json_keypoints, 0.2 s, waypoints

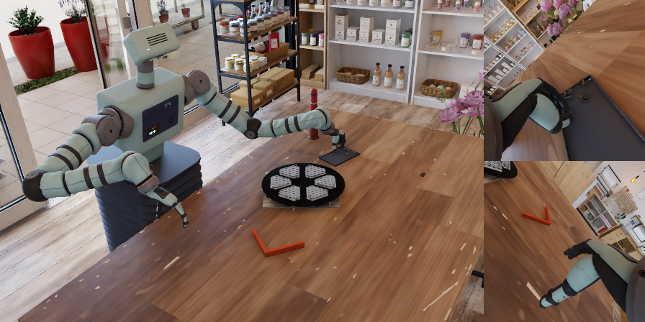R 454 -319 149, 1 0 -100, 98 17 1, 81, tips 13 -11 103, 18 87 105, 3 89 105. L 579 552 14, 14 -4 -99, -13 -99 2, 0, tips 15 -34 90, 16 -45 91, 6 -37 56. Base. Camera 1399 -1148 1007, -55 69 -48, 80 59 -7
{"right": {"points": [453.3, -319.6, 268.6, 404.5, -328.0, 148.3, 503.6, -310.5, 149.0], "thumb": [13.0, -10.5, 103.0], "index": [17.6, 87.4, 104.8], "middle": [3.1, 89.1, 105.3]}, "left": {"points": [562.3, 556.9, 133.1, 577.8, 542.4, 14.6, 580.5, 562.2, 14.2], "thumb": [15.1, -34.0, 89.7], "index": [15.8, -45.4, 90.7], "middle": [5.8, -37.0, 55.8]}, "base": [0.0, 0.0, 0.000]}

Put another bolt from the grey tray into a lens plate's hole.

{"right": {"points": [453.2, -319.9, 268.5, 404.5, -328.2, 148.1, 503.6, -310.7, 148.9], "thumb": [13.2, -10.6, 103.0], "index": [17.6, 88.8, 104.0], "middle": [3.1, 89.3, 105.2]}, "left": {"points": [568.3, 555.5, 136.1, 577.6, 541.3, 16.9, 581.5, 560.9, 16.5], "thumb": [15.1, -35.7, 88.7], "index": [15.9, -43.6, 89.7], "middle": [5.8, -37.1, 56.0]}, "base": [0.0, 0.1, 0.000]}
